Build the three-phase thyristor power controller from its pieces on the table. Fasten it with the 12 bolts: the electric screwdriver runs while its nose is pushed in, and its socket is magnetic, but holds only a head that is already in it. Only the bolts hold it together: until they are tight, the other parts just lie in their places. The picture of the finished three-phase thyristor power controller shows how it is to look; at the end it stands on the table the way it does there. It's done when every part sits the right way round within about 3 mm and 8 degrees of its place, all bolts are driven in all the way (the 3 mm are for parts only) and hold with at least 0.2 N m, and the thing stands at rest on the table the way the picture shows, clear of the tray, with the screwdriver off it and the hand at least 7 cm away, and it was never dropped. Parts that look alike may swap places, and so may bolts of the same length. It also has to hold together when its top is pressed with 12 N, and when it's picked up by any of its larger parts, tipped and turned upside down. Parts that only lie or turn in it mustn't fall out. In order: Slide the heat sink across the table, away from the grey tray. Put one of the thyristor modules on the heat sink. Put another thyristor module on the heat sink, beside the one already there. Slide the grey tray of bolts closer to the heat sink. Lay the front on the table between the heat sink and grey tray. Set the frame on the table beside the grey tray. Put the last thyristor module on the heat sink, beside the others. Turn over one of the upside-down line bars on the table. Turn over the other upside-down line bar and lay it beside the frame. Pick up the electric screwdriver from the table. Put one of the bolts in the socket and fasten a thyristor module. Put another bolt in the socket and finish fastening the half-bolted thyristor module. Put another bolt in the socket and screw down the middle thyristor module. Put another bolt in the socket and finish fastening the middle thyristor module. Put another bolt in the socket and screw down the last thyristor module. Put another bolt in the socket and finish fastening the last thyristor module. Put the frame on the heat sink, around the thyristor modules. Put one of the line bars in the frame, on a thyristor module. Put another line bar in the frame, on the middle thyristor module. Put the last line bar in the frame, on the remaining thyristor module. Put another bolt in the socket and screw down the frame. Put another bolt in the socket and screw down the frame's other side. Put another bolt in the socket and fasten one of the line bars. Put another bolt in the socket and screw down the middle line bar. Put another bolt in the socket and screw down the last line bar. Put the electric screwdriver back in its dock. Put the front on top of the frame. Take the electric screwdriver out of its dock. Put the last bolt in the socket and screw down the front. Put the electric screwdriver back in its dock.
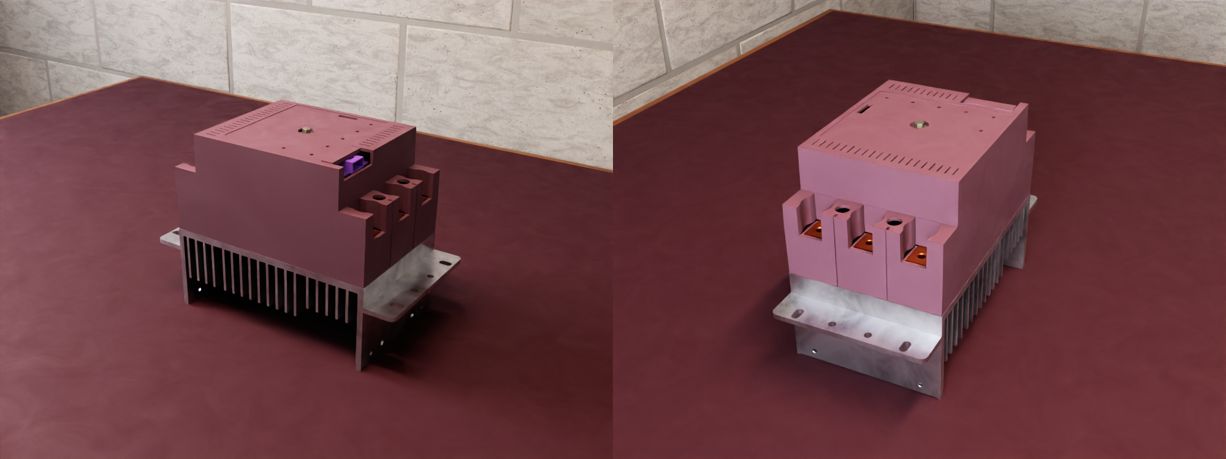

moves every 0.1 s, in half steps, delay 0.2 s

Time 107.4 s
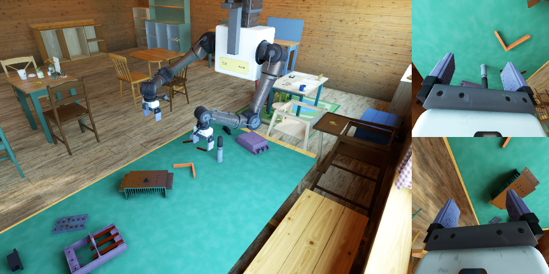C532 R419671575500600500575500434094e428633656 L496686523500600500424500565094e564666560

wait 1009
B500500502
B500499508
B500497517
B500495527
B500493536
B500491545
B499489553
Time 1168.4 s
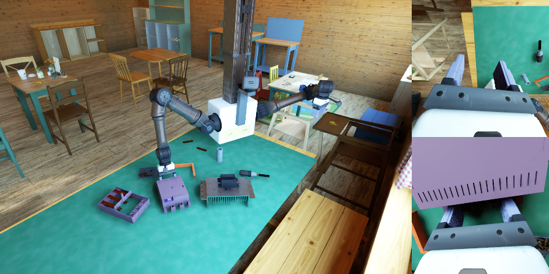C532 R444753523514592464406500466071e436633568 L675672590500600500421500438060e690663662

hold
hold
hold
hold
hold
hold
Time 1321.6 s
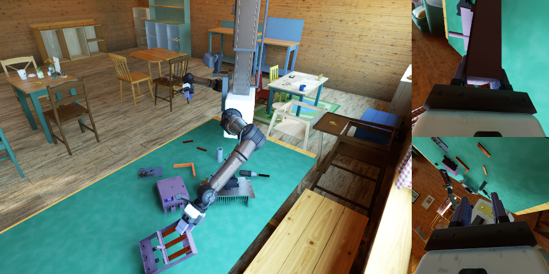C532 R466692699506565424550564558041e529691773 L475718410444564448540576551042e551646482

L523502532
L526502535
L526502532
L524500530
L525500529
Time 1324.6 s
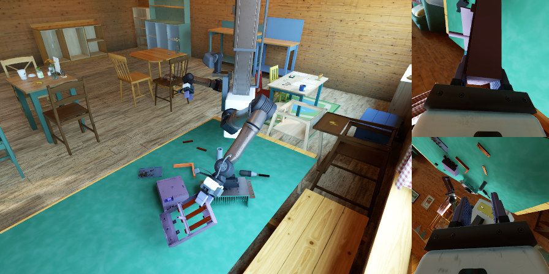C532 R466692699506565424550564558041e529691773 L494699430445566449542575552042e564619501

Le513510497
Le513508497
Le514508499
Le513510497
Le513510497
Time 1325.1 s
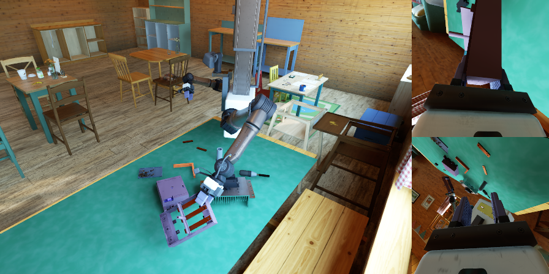C532 R466692699506565424550564558041e529691773 L494699430445566449542575552042e564619501

Le513508497
Le513508497
Le513510497
Le513510497
Le511508499
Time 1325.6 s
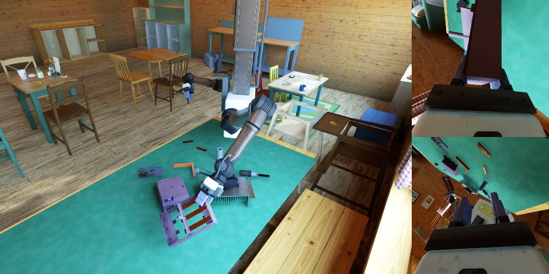C532 R466692699506565424550564558041e529691773 L494699430445566449542575552042e564619501

Le511508499
Le514510499
Le514508499
Le513508497
Le513508497
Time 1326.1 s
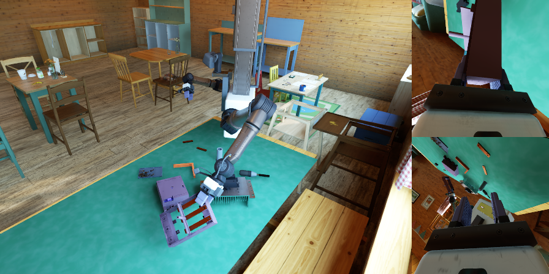C532 R466692700506565424550564558041e529691773 L494699430445566449542575552042e564619501

Le513510497
hold
hold
hold
hold
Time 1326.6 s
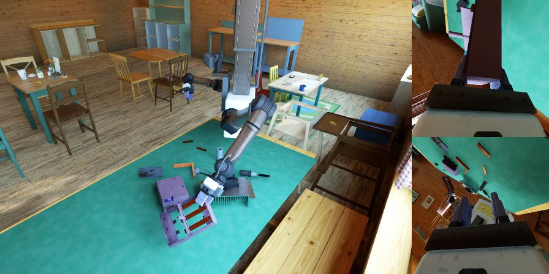C532 R466692699506565424550564558041e529691773 L494699430445566449542575552042e564619501

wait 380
R500500500 L500496500 B500499499
B500499489
L502496501 B500500473
B500501456
B500500443
B500500434
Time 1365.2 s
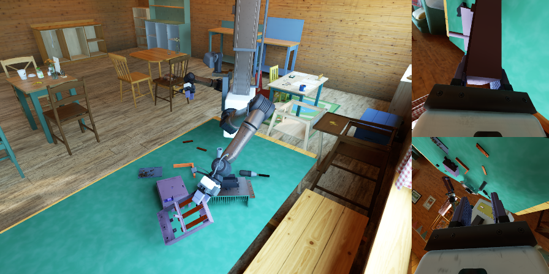C532 R468692702505565424551564557041e534691774 L491699432444566450543575551042e560619501

R502500501 B500500431
B500500433
B500500441
B500500455
B500500471
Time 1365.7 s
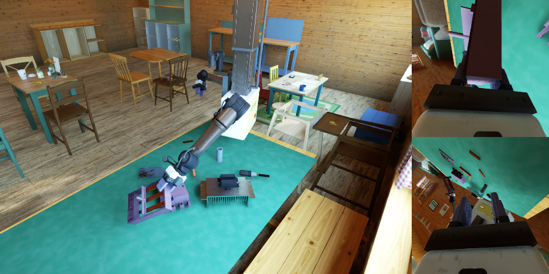C532 R489692721486565425564564543041e569691775 L445699454434566465554575539042e531619504

hold
hold
hold
hold
hold
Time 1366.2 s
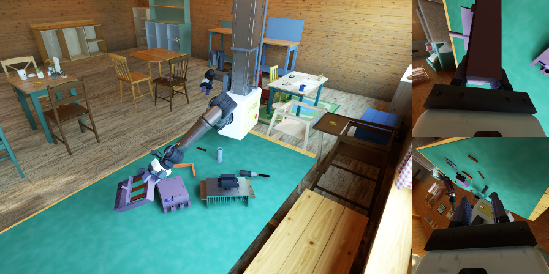C532 R498692727479565427568564537041e583691773 L430699465431566472557575534042e520619507

hold
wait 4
L500496500
hold
hold
hold
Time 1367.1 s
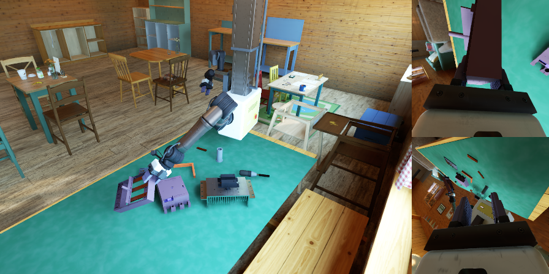C532 R498692727479565427568564537041e583691773 L430699465431566472557575534042e520619507

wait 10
L498496496
L494498482498494506500
L489502460495484509500
L481504432492476509500
L473506410491468511500
L472508399489464514500
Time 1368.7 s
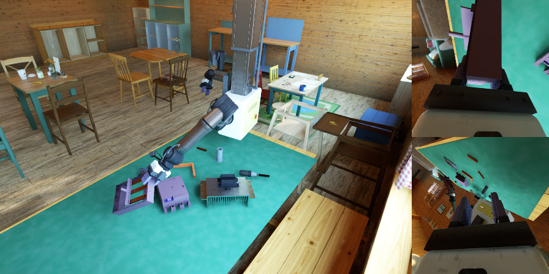C532 R498692727479565427568564537041e583691773 L429700462431564467554576536042e521622504

L476510397487462513500
L482510397485462511500
L486508395484462510500
L490504393482460509500
L496502392482458509500
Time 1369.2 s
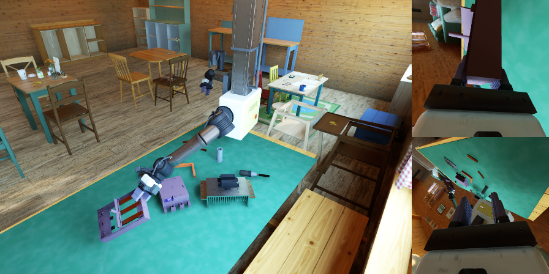C532 R498692727479565427568564537041e583691773 L423704436442555440535584543042e516640494

L501504392479456506500
L503506393479454503500
L504506410480458502500
L502502432483468502500
L502500460489480501500
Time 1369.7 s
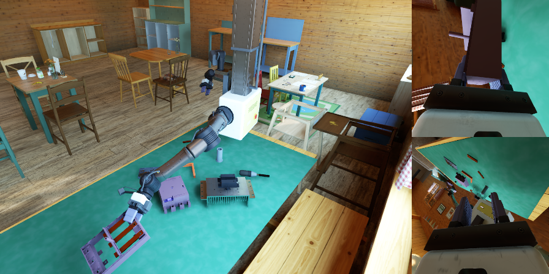C532 R498692727479565427568564537041e583691773 L423706408470542414515591539042e498656491

hold
hold
L501494496494500501500
hold
L500494497494500501500
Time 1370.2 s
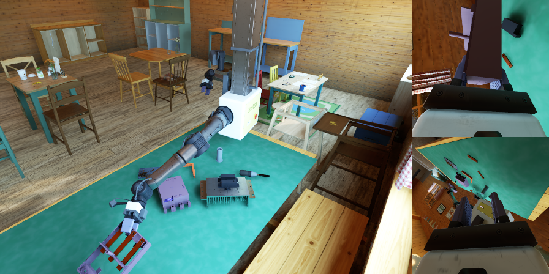C532 R498692727479565427568564537041e583691773 L423708399484537408509593536042e488664492

hold
L500496497
R498508499 L497504497
R498524499e500524500 L497520497e495522503
R498540499e500542500 L498536499e496540502
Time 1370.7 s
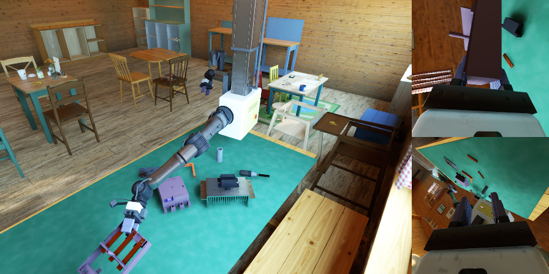C532 R498692727479565427568564537041e583691773 L423707399485536408509593535042e488664492

R501550498e499554502 L498546499e500552500
R501548498e499550502 L500542497e500552500
R500542497e499544502 L500536497494500501500e500544500
R497528497 L500522497
hold
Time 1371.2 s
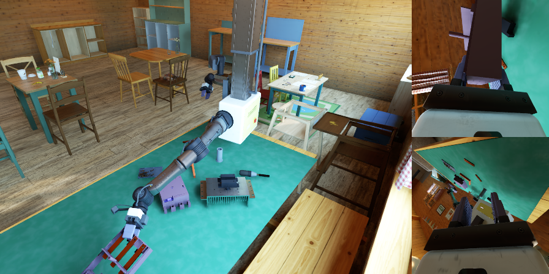C532 R498702727479565427568564537041e583701773 L423718399485536408509593535042e488674493

hold
hold
hold
hold
hold
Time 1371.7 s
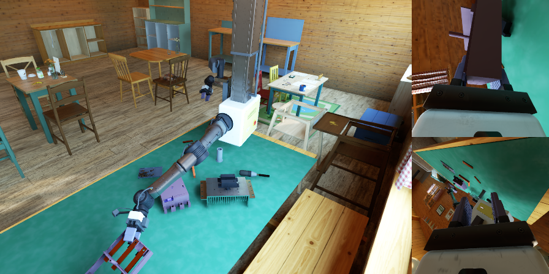C532 R498705727479565427568564537041e583704773 L423721399485535408509594534042e487677493

L491494490
L482494478
L477494468
R498500499 L477494465
L482494475496500502500
hold
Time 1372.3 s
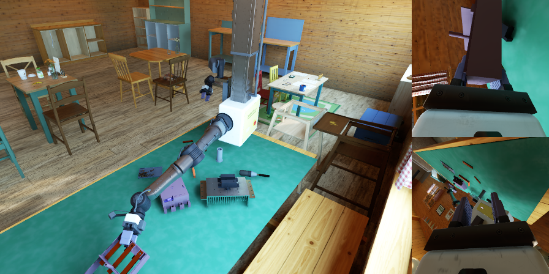C532 R498705727479565427568564537041e583704773 L421721395485535408509593534042e482681494

hold
hold
hold
hold
hold
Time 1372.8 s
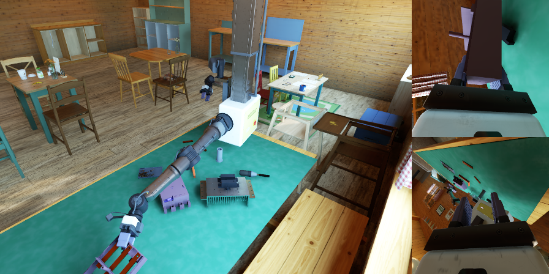C532 R498705727479565427568564537041e583704773 L419721393484535408509594534042e477686496

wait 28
L501506496
L504524495
L503532497
L500524497
L498516496
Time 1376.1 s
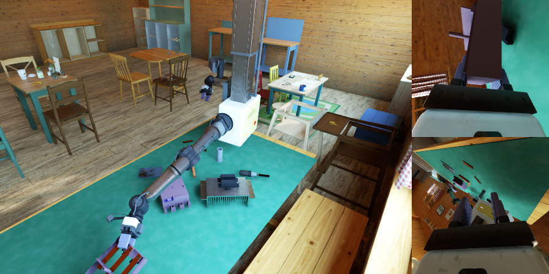C532 R498705727479565427568564537041e583704773 L419722392484535408509594534042e477687496

L497512495
L497512497
L497510500
L503508505497498500500
L503504515
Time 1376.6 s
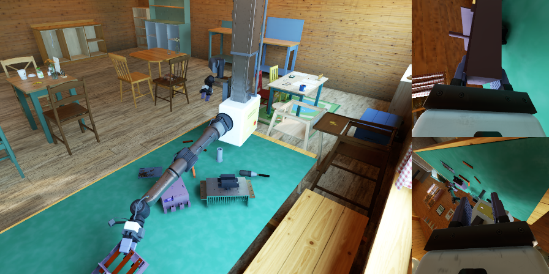C532 R498705727479565427568564537041e583704773 L419729392484535408509594534042e474691498

L502500520
L501500521
L501500524
L503500531
L506500534
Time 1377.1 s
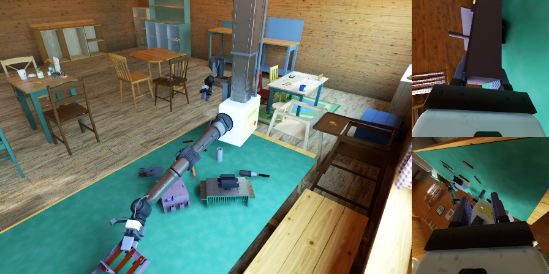C532 R498705727479565427568564537041e583704773 L420730396485533407509594532042e478686496

L508500535503502500500
L508500540
L509500546
L508500550
L508502553
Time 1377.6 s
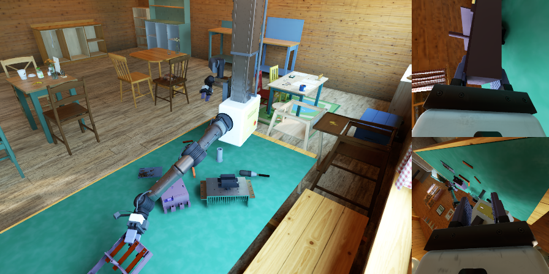C532 R498705727479565427568564537041e583704773 L421730405485533407509594532042e486678493

L505502556
L507502555
L505502556
L507502555e524488496
L507500555
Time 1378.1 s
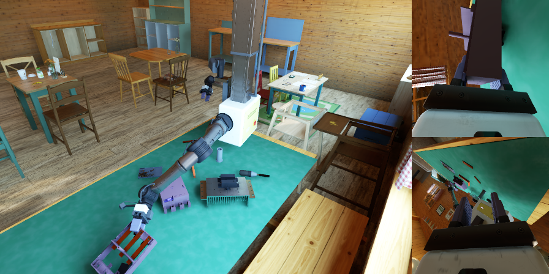C532 R498705727479565427568564537041e583704773 L423730419485532407509595531042e492671492

L508500553
L508500553
L508502553
L508502553
L506502552
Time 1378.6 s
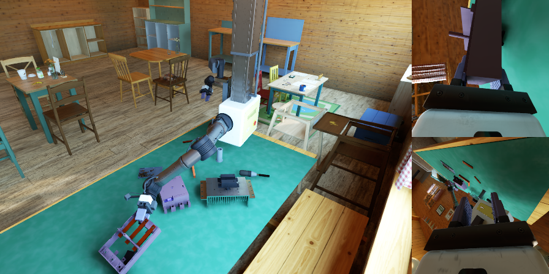C532 R498705727479565427568564537041e583705773 L425730432485533407509595531042e497668492

L505500554
L505500556
L507500555
L507502555
L507502555
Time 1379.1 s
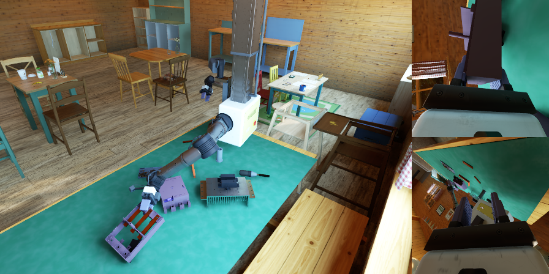C532 R498705727479565427568564537041e583705773 L427730447485533407509594532042e499665492

L508502556
L511500556
L511500556
L508500556e505504497
L507500555
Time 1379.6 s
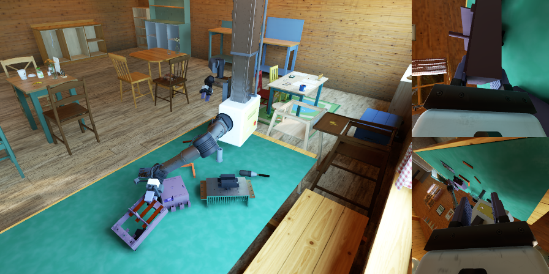C532 R498705727479565427568564537041e583705773 L430730462485532407509595531042e499664492

L507500558
L507500558
L506496546
L503488528
L501476511502500501500
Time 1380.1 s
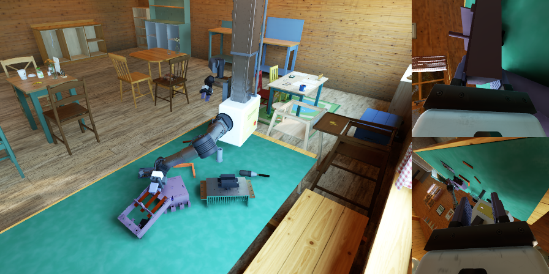C532 R498705727479565427568564537041e583704773 L432730477485533407509595531042e498666492

L499460502
L499442494
L499426494
L501424496
L500436497
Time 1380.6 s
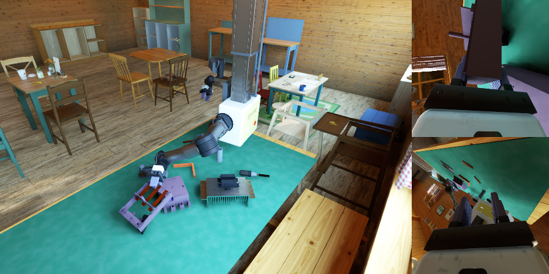C532 R498705727479565427568564537041e583704773 L433723481485536408509593535042e501663492

L498458499
hold
hold
L498496499
hold
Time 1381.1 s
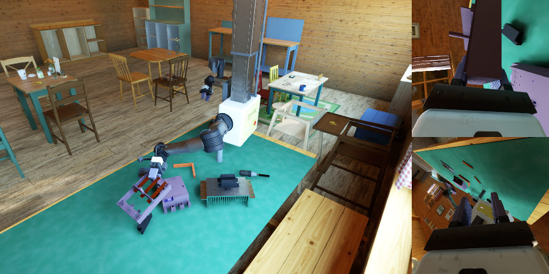C532 R498705727479565427568564537041e583704773 L433710480485535408509594534042e507658493

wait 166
L500494500
R500492500 L500488500
R500476500e500476500 L498474499e503482497
R498460499e501458498 L498458499e500464497
R498450499e503444500 L498446499e498446499
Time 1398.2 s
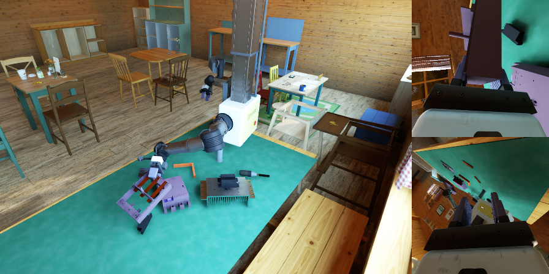C532 R498704727479565427568564537041e583704773 L433709480485535408509594534042e507658493

R498446499e501440498 L498440499e498440499
R498438499e501436498 L498432499e498434499
R498434499e501434498 L501430498e497430497
R500436500e500436497 L500434500e495432493
R500442500e501442496 L498440499e495440491
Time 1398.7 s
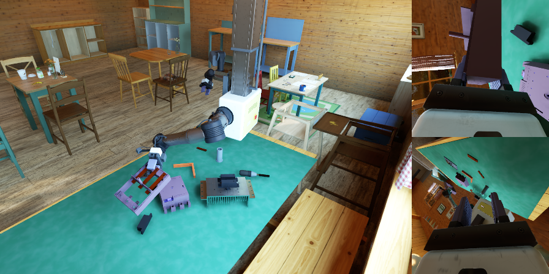C532 R498691727479565427568564537041e583690774 L433696480485535408509594534042e508645493

R498452499e501452496 L498448499e493448489
R498468499e501466496 L500462497e492460488
R500482497 L498478499e492476488
Re501492496
hold
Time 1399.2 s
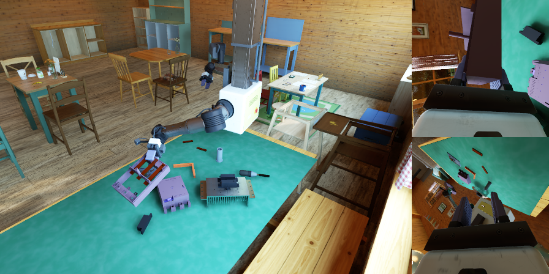C532 R498677727479565427568564537041e583677774 L433682480485535408509594534042e508632494

hold
hold
hold
hold
hold
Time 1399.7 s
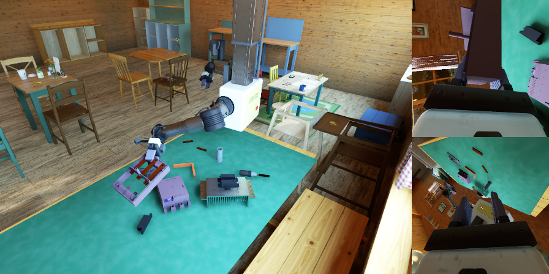C532 R498677727479565427568564537041e583676773 L433682480485535408509594534042e507630493

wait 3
L501500493e504506498
L503510474496500499500
L506522453494498498500
L509534432495496496500
L510544420495496496500
L511548415495496496500
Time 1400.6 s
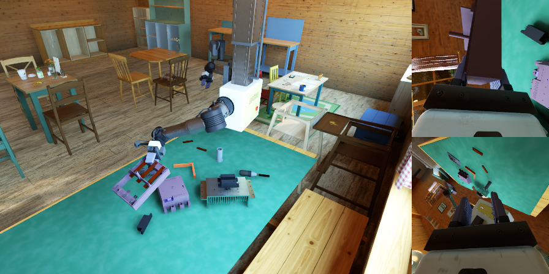C532 R498677727479565427568564537041e583676773 L433684475485535407510594534042e508630492

L511548415495498496500
L511546415497498495500
L508544415497496495500
L508542415495496496500
L511544415495496496500e482528493
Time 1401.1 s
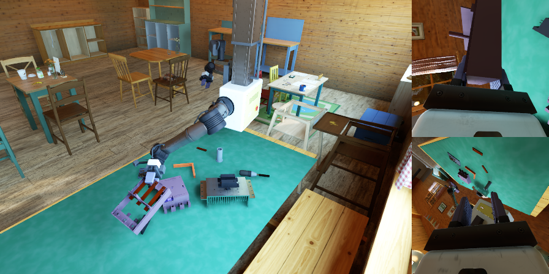C532 R498677727479565427568564537041e583676773 L436698454489535407514593534042e506632492

L512546414495496496500
L511546415495496496500
L509546414495498496500
L506544414495498496500
L505546416495496496500
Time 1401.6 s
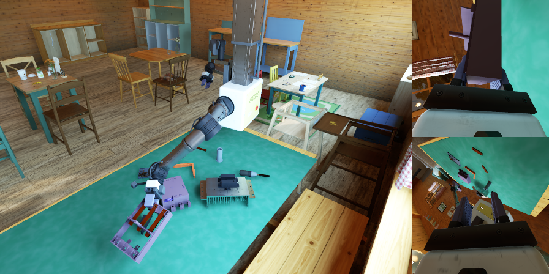C532 R498677727479565427568564537041e583675773 L439710431493536407517592534042e500639491

L504544423495496496500
L504536436497498497500
L503522453497498497500
L501508477
L501498493494500501500
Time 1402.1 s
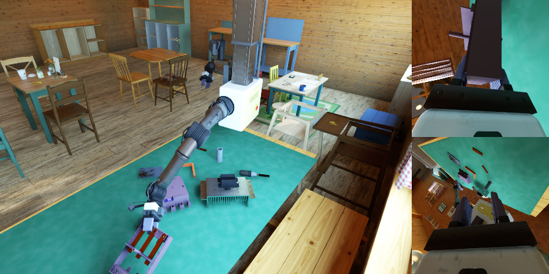C532 R498677727479565427568564537041e583675773 L440723410497536407520591535042e488651492

L498496499
hold
hold
hold
hold
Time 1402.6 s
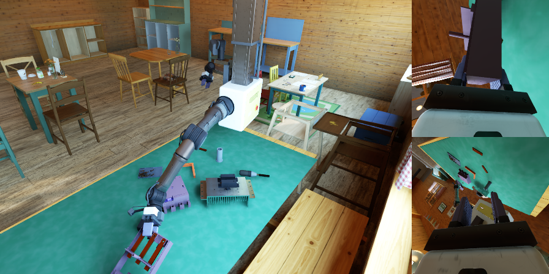C532 R498677727479565427568564537041e583675773 L440724408497536407521591535042e486653493

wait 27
L500498497
L504512495
L506526492
L504526495
L500518497
L500514497
L501514498
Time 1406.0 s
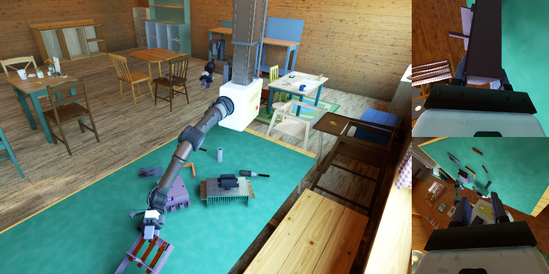C532 R498677727479565427568564537041e583675773 L442729407497536407521591535042e483656494

L503508503
L505506507
L508504512e515494494
L509500518
L512500520
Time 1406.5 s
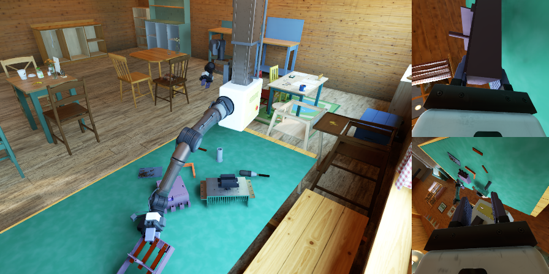C532 R498677727479565427568564537041e583675773 L442733407496534406521592533042e481658494

L513500519
L515500520
L515500523
L516500524
L516500524
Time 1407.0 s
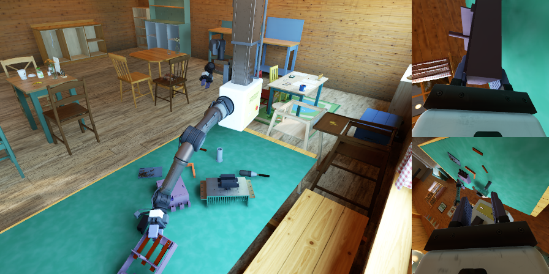C532 R498677727479565427568564537041e583675773 L445733412496534406521592532042e485655493

L516498524
L518500525
L518498525
L517498527
L517500527
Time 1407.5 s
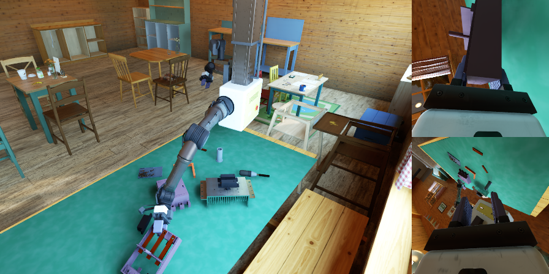C532 R498677727479565427568564537041e583675773 L449733418496534406521592532041e489652492

L517500527
L517498527
L517498530
L518498528
L518498528
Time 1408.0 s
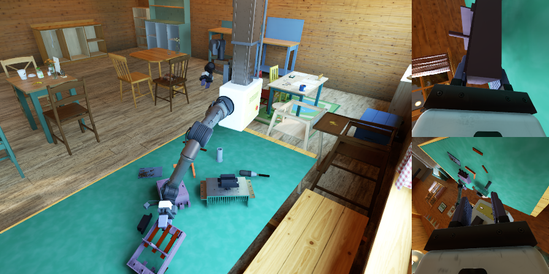C532 R498677727479565427568564537041e583675773 L453733425496534406521592532042e493648491

L520498529
L521498531
L520498532
L520498532e520490498
L520498532
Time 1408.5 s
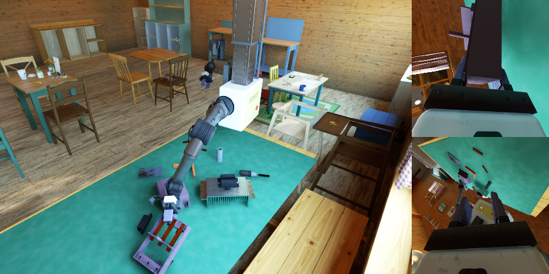C532 R498677727479565427568564537041e583675773 L458733432496534406521592533042e496645490

L522500533
L522500533
L522500533
L522500533
L522500533
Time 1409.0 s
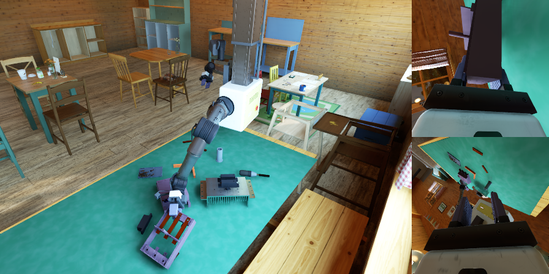C532 R498677727479565427568564537041e583676773 L463733441496534406521592533042e500643490

L522500533
L520500535
L522498536
L522500533
L523500532e514496499
